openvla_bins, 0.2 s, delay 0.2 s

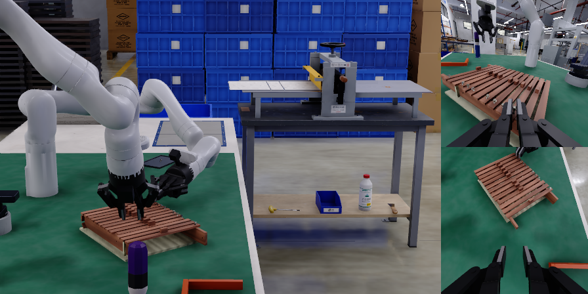R -198 139 1489, -1 72 70, 100 0 2, 28. L -180 134 1920, -45 38 -81, -89 -23 39, 6. Camera 669, 0 -97 -24

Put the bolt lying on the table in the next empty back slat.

128 128 128 128 128 128 84 129 128 128 128 128 128 1
